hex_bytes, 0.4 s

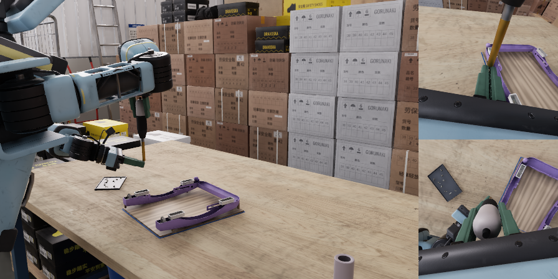R -239 211 1376, 7 98 20, 94 0 -33, 35. L -251 388 1370, 91 34 22, 24 0 -97, 2. Base. Camera 514, 0 22 98, 100 2 0

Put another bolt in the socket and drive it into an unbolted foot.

80280D7FC800800800FFF7FC8007F97F1760819FF6800800800
